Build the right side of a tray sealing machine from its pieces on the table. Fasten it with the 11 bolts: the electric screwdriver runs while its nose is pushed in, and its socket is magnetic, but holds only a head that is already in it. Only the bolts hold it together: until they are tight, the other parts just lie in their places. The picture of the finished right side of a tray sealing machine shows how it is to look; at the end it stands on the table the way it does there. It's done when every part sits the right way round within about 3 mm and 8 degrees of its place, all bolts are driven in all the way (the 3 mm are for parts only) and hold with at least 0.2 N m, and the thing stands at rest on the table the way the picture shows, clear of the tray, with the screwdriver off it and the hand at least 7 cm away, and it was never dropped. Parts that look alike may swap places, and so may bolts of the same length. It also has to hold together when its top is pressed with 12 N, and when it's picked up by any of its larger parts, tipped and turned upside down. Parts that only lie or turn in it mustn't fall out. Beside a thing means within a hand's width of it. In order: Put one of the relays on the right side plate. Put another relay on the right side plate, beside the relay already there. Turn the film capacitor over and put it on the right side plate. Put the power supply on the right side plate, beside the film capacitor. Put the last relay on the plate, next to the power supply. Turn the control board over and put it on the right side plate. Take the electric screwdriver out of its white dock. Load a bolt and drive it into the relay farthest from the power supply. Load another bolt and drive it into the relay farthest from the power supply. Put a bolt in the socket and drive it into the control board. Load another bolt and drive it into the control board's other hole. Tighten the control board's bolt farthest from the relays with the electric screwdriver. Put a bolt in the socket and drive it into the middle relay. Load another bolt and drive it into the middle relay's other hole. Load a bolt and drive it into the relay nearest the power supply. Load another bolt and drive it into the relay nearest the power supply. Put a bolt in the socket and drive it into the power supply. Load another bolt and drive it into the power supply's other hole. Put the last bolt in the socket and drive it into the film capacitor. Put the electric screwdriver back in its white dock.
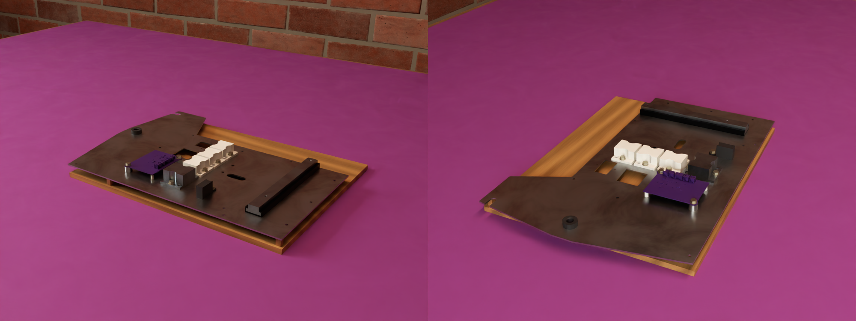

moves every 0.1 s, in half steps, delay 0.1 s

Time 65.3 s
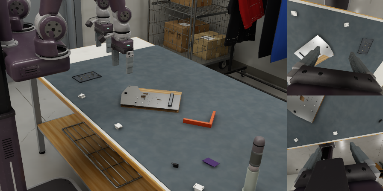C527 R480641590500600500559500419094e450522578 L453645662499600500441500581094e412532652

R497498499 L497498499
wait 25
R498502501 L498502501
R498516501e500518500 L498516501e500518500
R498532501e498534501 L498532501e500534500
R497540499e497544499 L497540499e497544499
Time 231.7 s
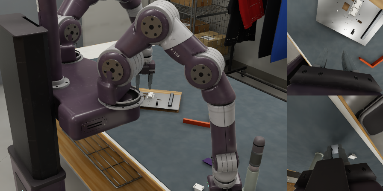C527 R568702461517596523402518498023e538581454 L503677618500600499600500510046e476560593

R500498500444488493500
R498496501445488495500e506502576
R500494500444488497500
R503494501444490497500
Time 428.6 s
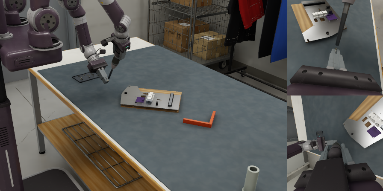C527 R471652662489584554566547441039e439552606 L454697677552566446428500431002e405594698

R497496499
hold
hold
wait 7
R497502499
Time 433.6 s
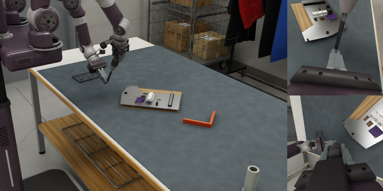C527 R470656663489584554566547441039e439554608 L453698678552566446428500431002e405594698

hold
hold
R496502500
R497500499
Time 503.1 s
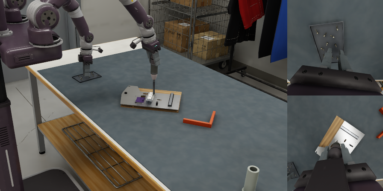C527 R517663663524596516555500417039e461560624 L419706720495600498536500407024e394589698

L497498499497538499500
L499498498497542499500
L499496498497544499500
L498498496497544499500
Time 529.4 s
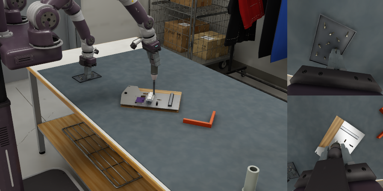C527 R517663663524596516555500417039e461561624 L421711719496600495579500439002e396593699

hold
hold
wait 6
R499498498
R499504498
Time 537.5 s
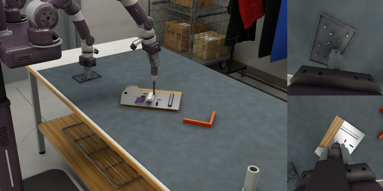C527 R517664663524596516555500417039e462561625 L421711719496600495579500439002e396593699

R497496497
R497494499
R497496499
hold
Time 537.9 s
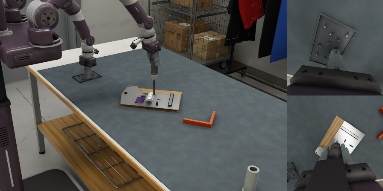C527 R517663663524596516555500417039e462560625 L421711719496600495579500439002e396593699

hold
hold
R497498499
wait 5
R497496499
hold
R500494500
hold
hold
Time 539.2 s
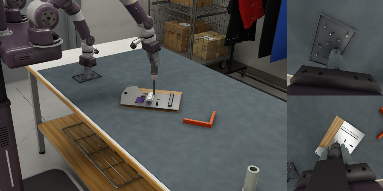C527 R517663663524596516555500417039e462560625 L421711719496600495579500439002e396593699

hold
hold
hold
R497498499
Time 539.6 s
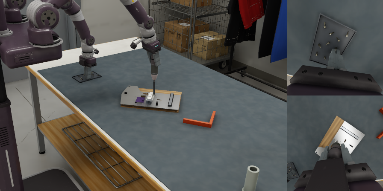C527 R517663663524596516555500417039e462560625 L421711719496600495579500439002e396593699

R497502499
R497506499
R497508499
R497508499
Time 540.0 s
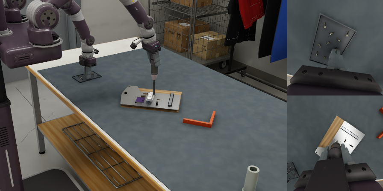C527 R517664663525596516555500417039e462561625 L421711719496600495579500439002e396593699

R498506501
R500506500
R500506500
R500506500
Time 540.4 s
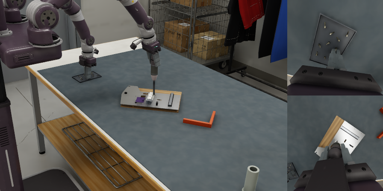C527 R517664663524596516555500417039e462561625 L421711719496600495579500439002e396593699

R499508498
hold
R498506496
hold
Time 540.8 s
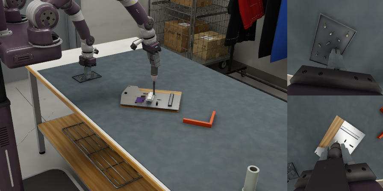C527 R518664663524596516555500417039e462562625 L421711719496600495579500439002e396593699

R496508495
hold
R495506498
hold
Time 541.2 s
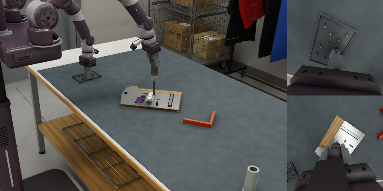C527 R517664663525595517556500417039e462561625 L421711719496600495579500439002e396593699

R497508499
R497508499
R498508501
R500508500
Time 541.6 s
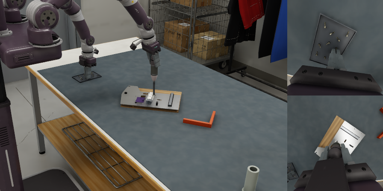C527 R517664663525596516555500417039e462561625 L421711719496600495579500439002e396593699

R500508500
R500508500
R499508498
hold
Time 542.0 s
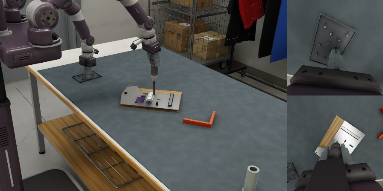C527 R518664663524596516555500417039e462562625 L421711719496600495579500439002e396593700

R498508496
R497508495
R496508495
R494508496
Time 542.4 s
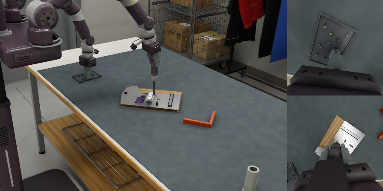C527 R517664663524596516556500417039e462562625 L421711719496600495579500439002e396593700

hold
hold
R497508499
hold
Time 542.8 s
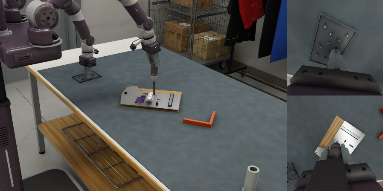C527 R517664663525595517555500417039e462561625 L421711719496600495579500439002e396593699

R497508499
R499508498
hold
hold
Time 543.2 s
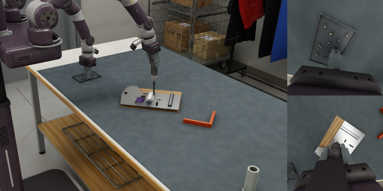C527 R517664663525596516555500417039e462561625 L421711719496600495579500439002e396593699

hold
hold
hold
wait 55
R497504497
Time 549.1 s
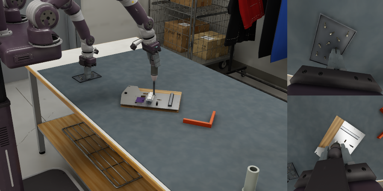C527 R517664663524596516555500417039e462561625 L421711719496600495579500439002e396593699

R497500497
R497496499
R497492499
R497490499
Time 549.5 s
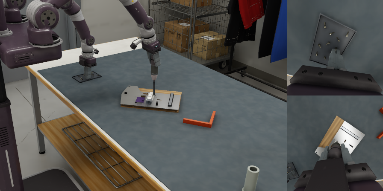C527 R517663663525596516555500417039e462561625 L421711719496600495579500439002e396593699

R497490497
R497488497
hold
hold
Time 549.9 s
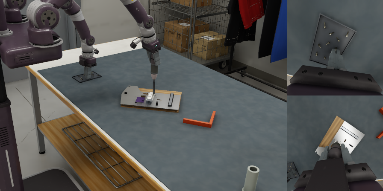C527 R517662663524596517555500417039e462559625 L421711719496600495579500439002e396593699

hold
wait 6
R499498498
R500504500
R500508500
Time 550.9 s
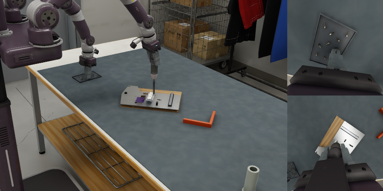C527 R517663663524596516555500417039e462559625 L421711719496600495579500439002e396593699

R500508500
R499510498
R498508501
R500506500
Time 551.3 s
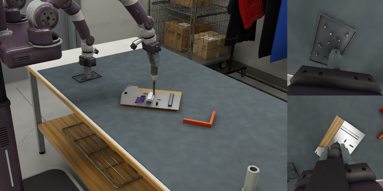C527 R517664663524596516555500417039e462561625 L421711719496600495579500439002e396593699

R500506500
R502508499
hold
R498506496
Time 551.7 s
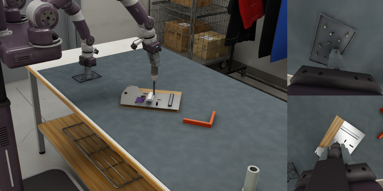C527 R518664663523596516555500417039e463562625 L421711719496600495579500439002e396593699

hold
R497508495
R496508495
hold
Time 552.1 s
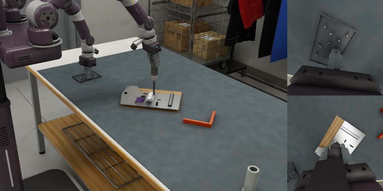C527 R518664663524596517555501417039e463562625 L421711719496600495579500439002e396593699

R495508498
hold
R497508499
hold
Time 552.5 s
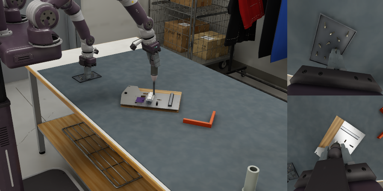C527 R517664663525596516555500417039e462561625 L421711719496600495579500439002e396593699

R500508500
R500508500
R500508500
R502508499
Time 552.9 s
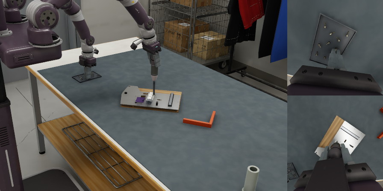C527 R518664663524596516555500417039e462562625 L421711719496600495579500439002e396593699

R501508497
R498508496
R497508495
R496508495
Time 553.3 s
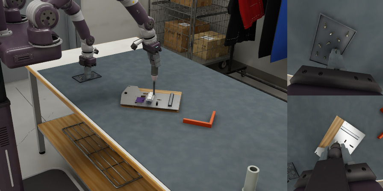C527 R518664663524596516555500417039e463562625 L421711719496600495579500439002e396593699

R496508495
R494508496
hold
hold
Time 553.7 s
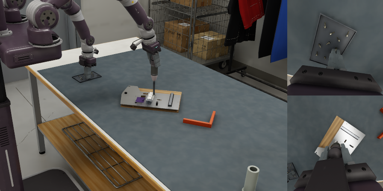C527 R517664663525595517555500417039e462561625 L421711719496600495579500439002e396593699

R497510499
hold
R497508499
R498508496
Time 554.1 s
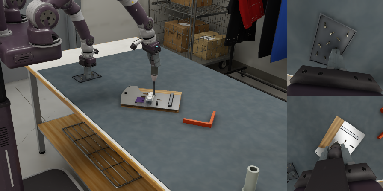C527 R517664663525596516555500417039e462561625 L421711719496600495579500439002e396593699

hold
hold
hold
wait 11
R497510499
